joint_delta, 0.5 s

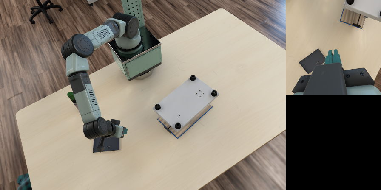R joints 60 63 41 75 -21 73 -151, 434 -306 172, -14 41 -90, 79 60 15, 6. Camera 894 -322 1084, -53 18 -83, 49 86 -13

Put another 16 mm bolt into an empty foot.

R455545527403638633628494
